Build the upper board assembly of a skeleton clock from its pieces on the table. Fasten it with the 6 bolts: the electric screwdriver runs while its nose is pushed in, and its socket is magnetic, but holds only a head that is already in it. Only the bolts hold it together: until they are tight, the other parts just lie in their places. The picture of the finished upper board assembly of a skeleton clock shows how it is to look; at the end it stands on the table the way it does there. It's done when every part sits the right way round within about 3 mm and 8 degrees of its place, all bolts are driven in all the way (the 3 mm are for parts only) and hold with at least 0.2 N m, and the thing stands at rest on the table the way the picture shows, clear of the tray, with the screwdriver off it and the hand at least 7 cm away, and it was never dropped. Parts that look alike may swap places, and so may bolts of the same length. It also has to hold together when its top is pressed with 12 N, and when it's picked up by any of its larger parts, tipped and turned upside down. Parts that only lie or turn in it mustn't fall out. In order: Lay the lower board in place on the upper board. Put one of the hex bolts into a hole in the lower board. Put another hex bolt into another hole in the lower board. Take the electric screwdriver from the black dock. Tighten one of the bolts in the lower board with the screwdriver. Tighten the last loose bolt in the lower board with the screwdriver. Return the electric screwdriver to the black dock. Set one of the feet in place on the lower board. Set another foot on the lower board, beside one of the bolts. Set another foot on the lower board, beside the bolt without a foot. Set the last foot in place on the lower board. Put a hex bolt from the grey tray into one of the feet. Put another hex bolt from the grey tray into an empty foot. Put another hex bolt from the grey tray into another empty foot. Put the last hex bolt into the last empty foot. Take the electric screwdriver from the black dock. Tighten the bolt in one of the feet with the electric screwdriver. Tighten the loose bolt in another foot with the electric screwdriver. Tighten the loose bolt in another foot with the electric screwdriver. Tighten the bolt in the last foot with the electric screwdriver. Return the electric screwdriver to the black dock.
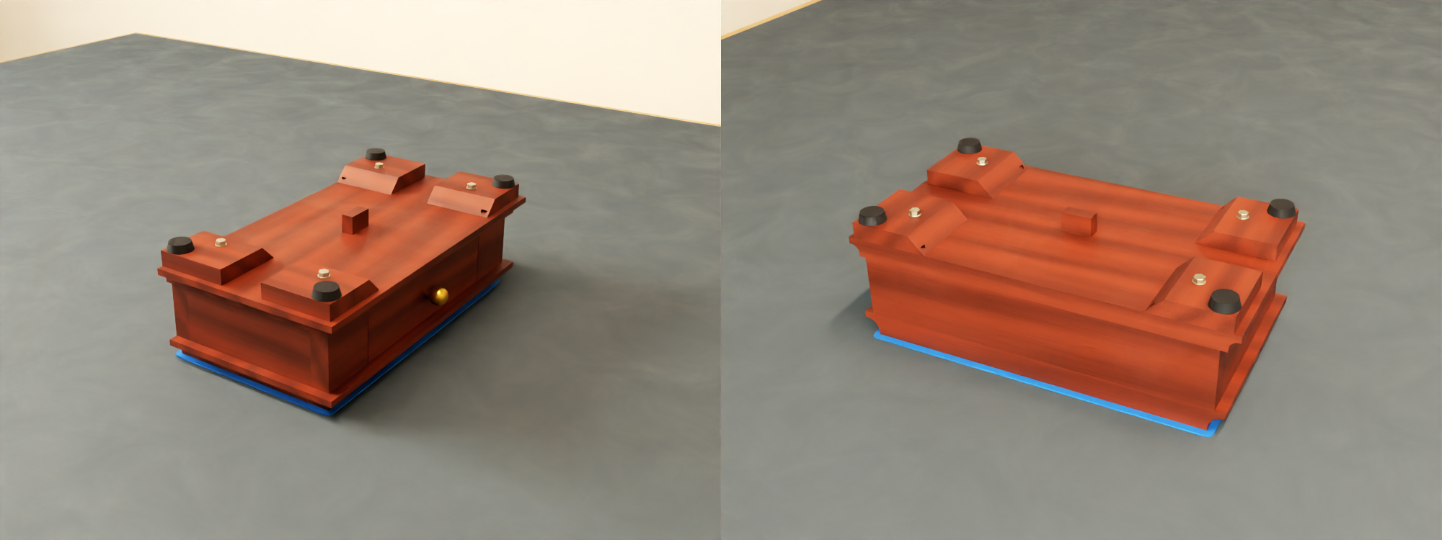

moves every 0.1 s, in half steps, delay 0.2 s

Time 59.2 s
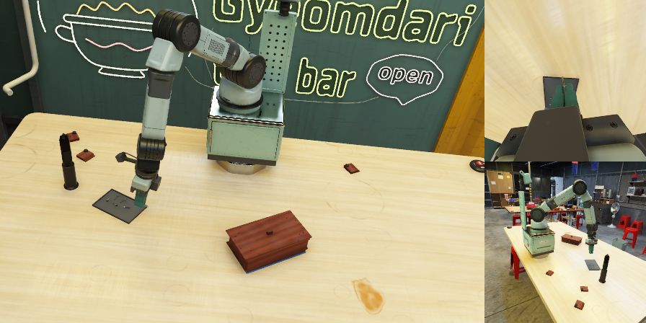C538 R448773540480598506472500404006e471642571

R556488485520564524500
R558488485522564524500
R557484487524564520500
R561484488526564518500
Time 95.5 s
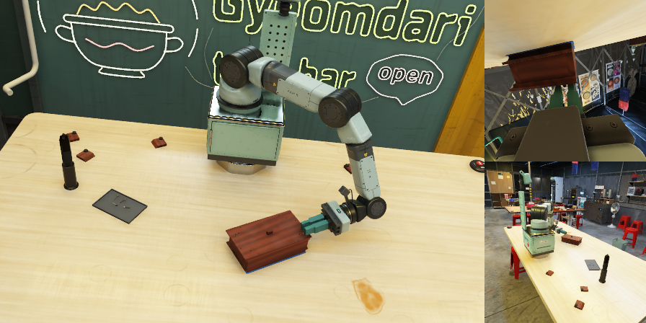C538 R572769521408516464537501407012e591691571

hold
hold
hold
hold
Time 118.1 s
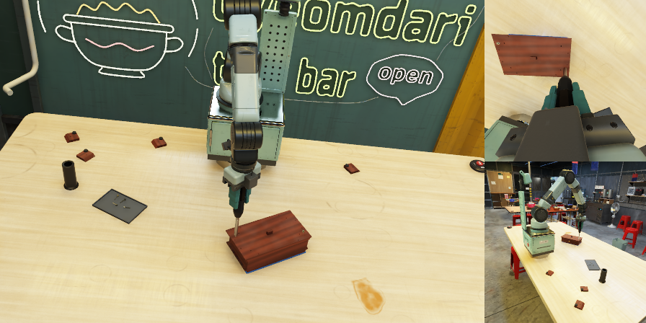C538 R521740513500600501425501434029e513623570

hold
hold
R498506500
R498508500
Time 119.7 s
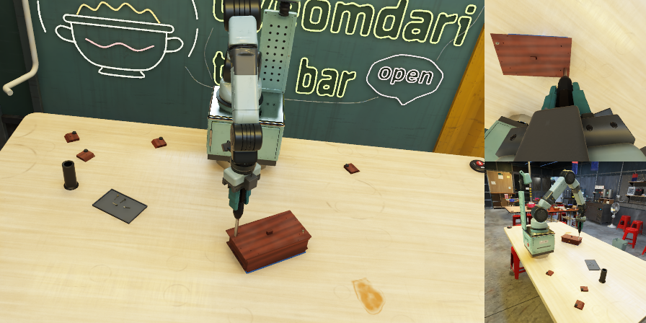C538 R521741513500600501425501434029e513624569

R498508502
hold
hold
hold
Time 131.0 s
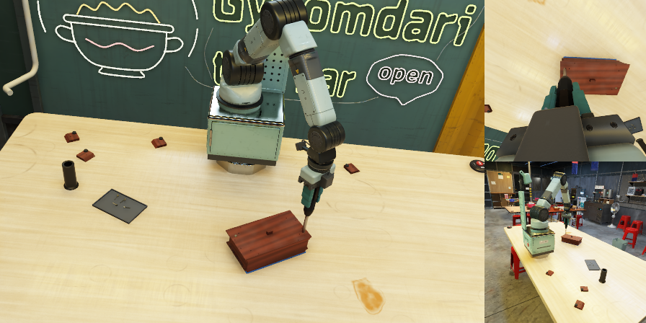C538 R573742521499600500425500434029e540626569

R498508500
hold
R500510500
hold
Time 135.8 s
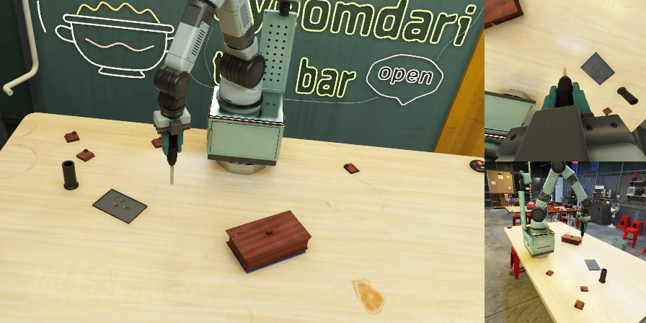C538 R467727551500600500408501461029e498609599

R395492528500510500500
R397492531500508502500
R399492529500508502500
R397492531500510500500
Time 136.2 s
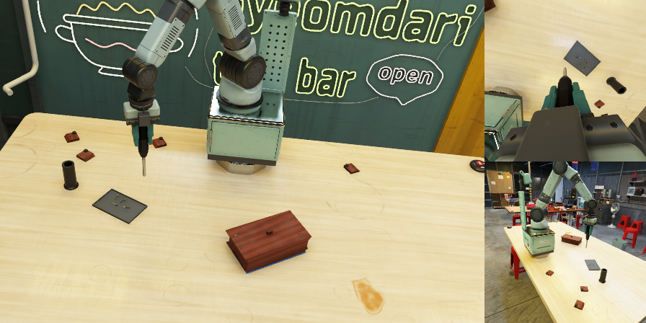C538 R446726557500600500405501468029e489612599

R395492532500510500500
R397492531500508500500
R397492531500508502500
R393494532500510502500
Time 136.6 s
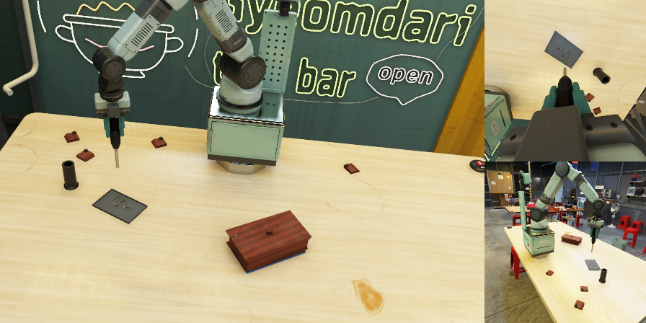C538 R424725564500600500403500474029e479617599

R397494531500510500500
R395496528500510500500
R405508525500508502500
R419530525500508502500
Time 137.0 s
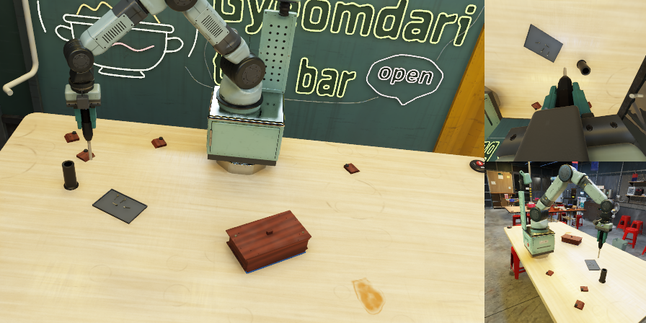C538 R402724570501600500402501481029e466625599

R444550517
R475564506
R494570499
R502570498
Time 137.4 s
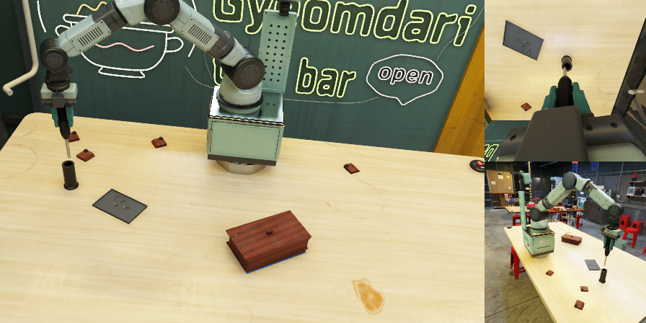C538 R385729574500600500401500486029e455636599

R502566500
R502562500
R502552502
R500534500
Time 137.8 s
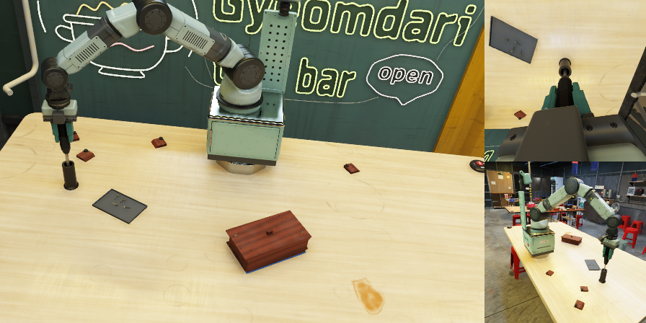C538 R384744574500600500401500486029e450642598

R498518500
hold
hold
hold
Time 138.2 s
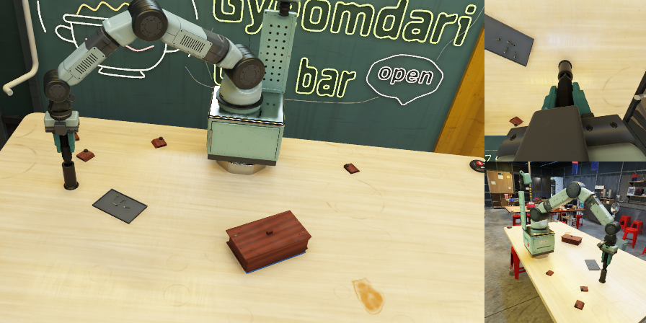C538 R384753575500600500401500486029e447647597

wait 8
R500500498
R498502498
R498504498
R500504500
R500504500
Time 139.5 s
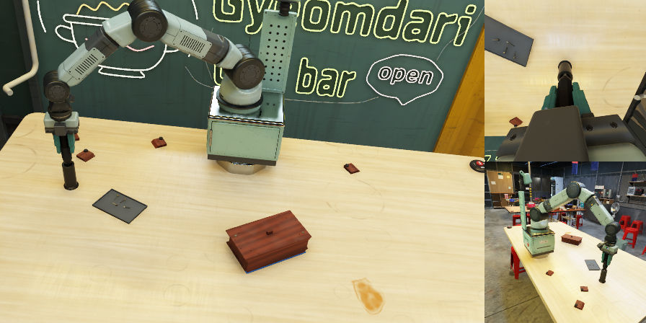C538 R384753574500600500401500486029e447647597

R500504500
R500506500
R500506500
R500506500
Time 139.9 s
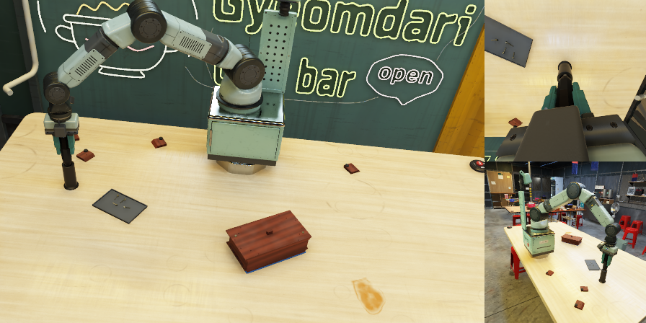C538 R384754574500600500401500486029e447648596

R500504500
R500504500
hold
R500502500
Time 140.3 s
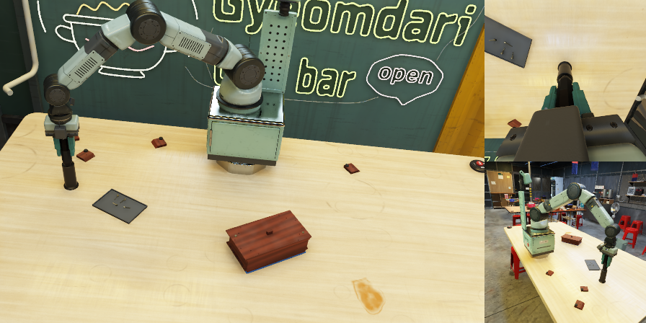C538 R384756574500600500401500486029e446649596

R500504500
R500506500
R500498500
hold
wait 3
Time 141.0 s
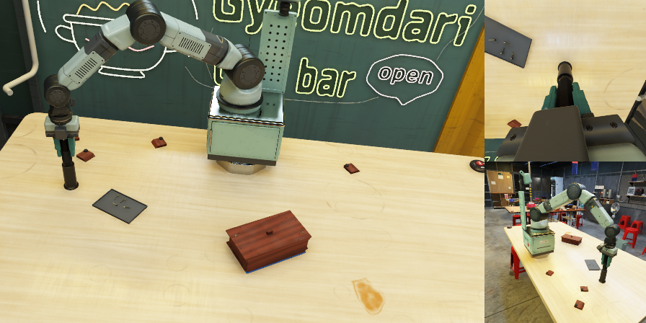C538 R384756574500600500401500486029e446649596

hold
R500500500500500500521
hold
hold
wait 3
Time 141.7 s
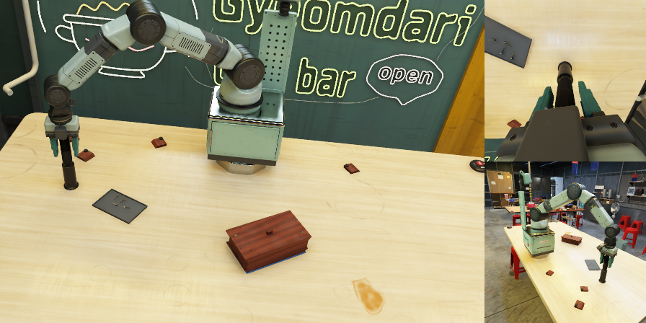C538 R384756574500600500401500486050e446649596

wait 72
R500498500
R500486500
R502470500
R500442502
R500418502
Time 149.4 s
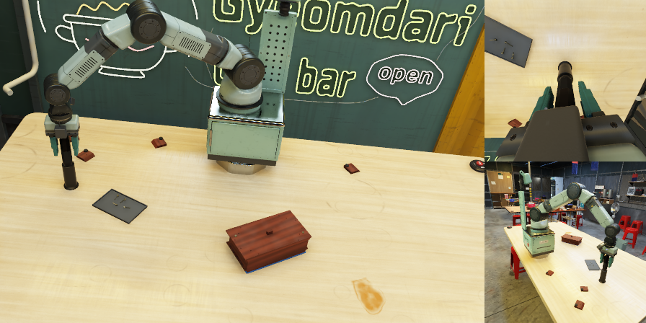C538 R384754574500600500401500486050e447648596

R500404504500502500500
R499406510500506498514
R490430539500522498500
R483462573500538500500
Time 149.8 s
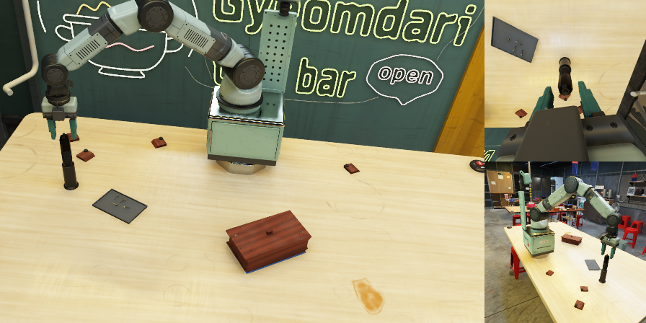C538 R384737575500600500401500487050e451640599

R477492594500548500500
R477510600500550500500
R477518602500552498500
R477520600500552500500
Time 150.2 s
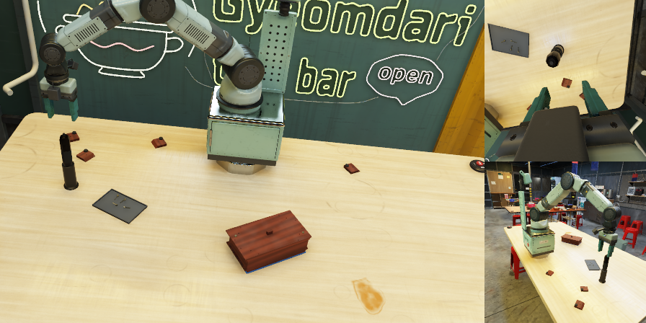C538 R380730590500600500401500514064e453636604

R477524598500550500500
R477530598500550500500
R477538594500550500500
R478546588502546500500
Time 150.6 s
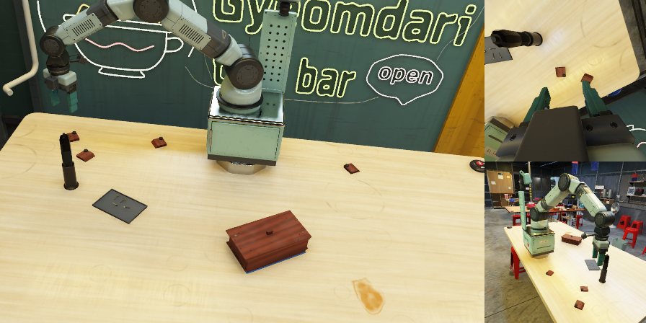C538 R375735611501600500413501550064e448638611

R481554577500538500500
R484558563500532500500
R488558547500524500500
R489556537500518500500
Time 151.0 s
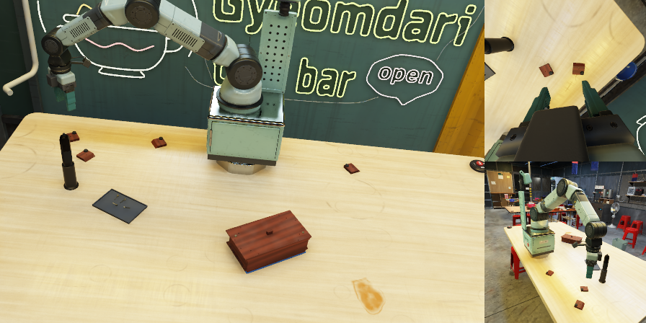C538 R371745628501600500433501574064e442646618

R491554531500514500500
R493554528500512500500
R496556522500510502500
R494554518502508502500
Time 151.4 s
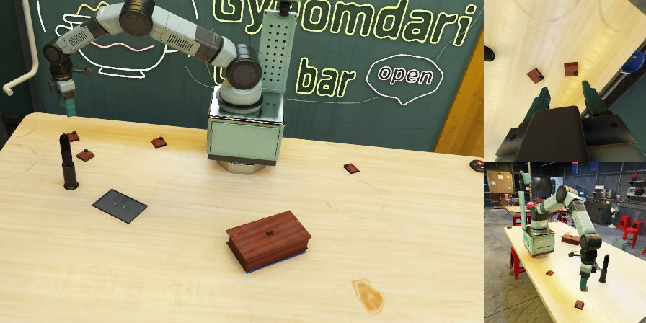C538 R369757636501600500443501582064e437655622

R495558514500506500500
R495558510500506500500
R499560508
R500558504
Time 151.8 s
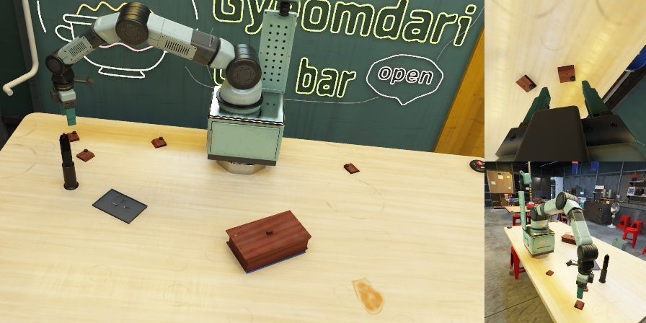C538 R367769640501600500448501585064e433663624

R500544502
R498528500
R498514500
hold
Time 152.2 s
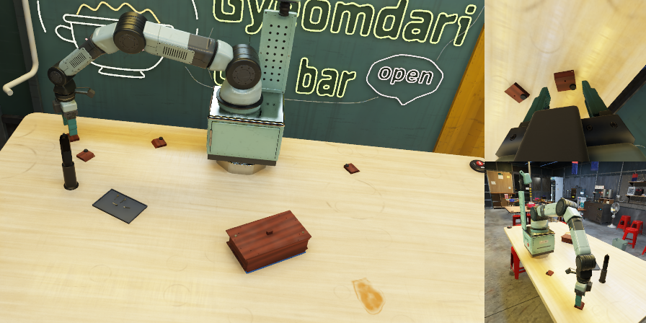C538 R367779640501600500449501586064e431671626

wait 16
R500500500500500500496
R500508500
R500518500
R500528500
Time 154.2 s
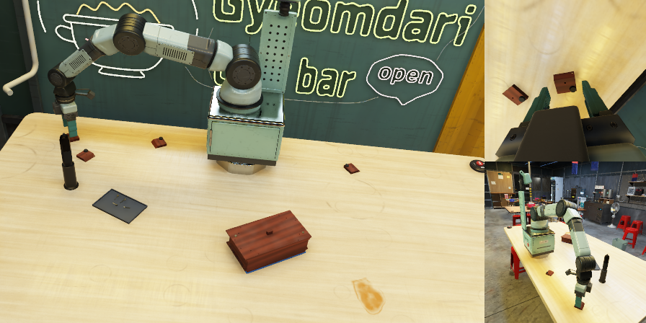C538 R367780640501600500449500586064e430673626

R500532498500502500500
R502530498
R502520500
R500510502
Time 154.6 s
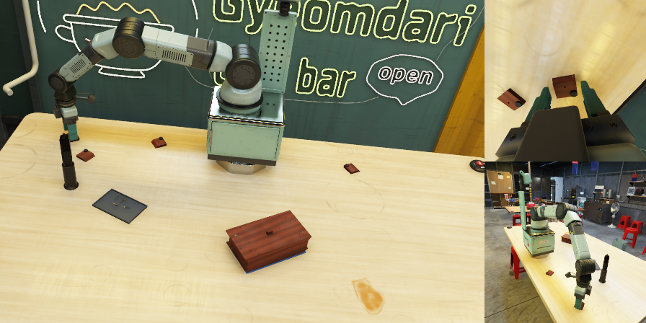C538 R367785640501600500449501586060e430677626

hold
hold
R500500500500500500460
R500500500500500500460
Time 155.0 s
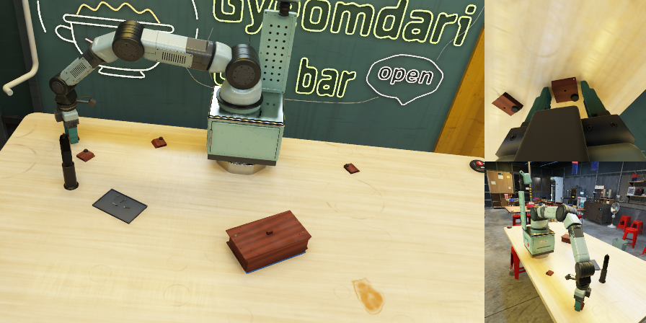C538 R367788640501600500450501586060e429679626

R500500500500500500460
R500500500500500500490
R500500500500500500490
R500500500500500500490
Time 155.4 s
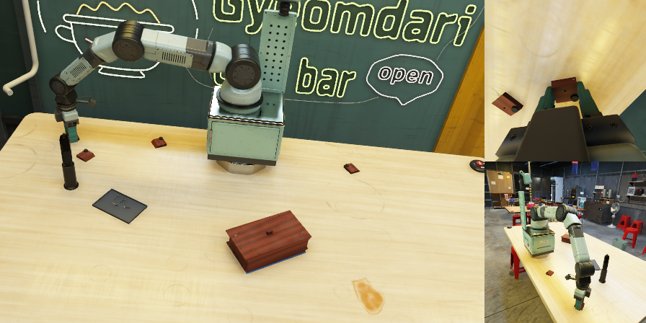C538 R367788640501600500450501586045e429679626

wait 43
R500496500
R500482500
R504464496500496500500
R522446482500488500500
R543440464500478500500
R561452445500466500500
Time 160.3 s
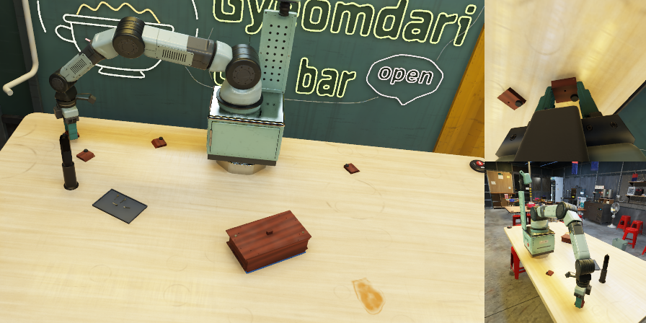C538 R368783640501600500448500585045e430675626

R574470433500460498500e532424461
R581484427500458498500
R583488427500456498500
R583490427500454498500
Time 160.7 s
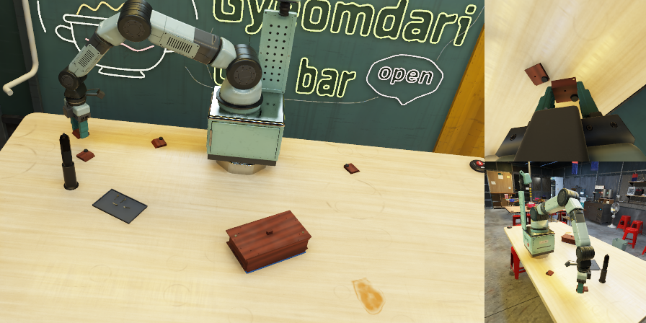C538 R381775628500600500429500570045e435658620

R581488429500456500500
R581490431500456500500
R578492433500458498500
R578494433500458498500
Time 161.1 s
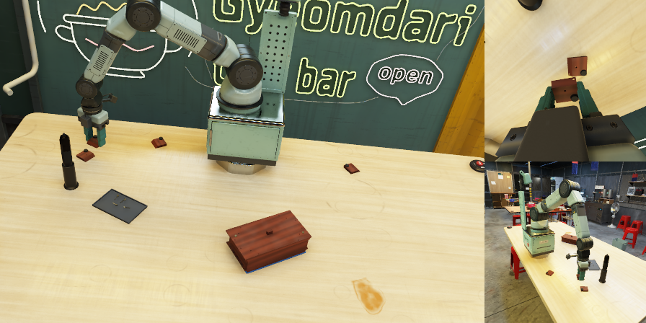C538 R399772613500600500410500544045e442646613

R581494427500456500500
R581492429500456500500
R583490427500456500500
R581492429500456498500
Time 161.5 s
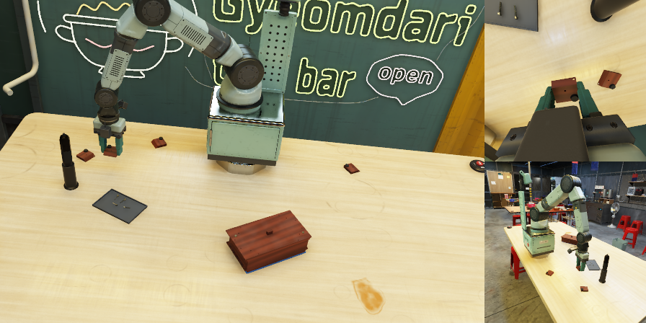C538 R416771599500600501401500513045e449639607

R581494429500456498500
R579492429498456500500
R577492429498458500500
R577490427500458500500
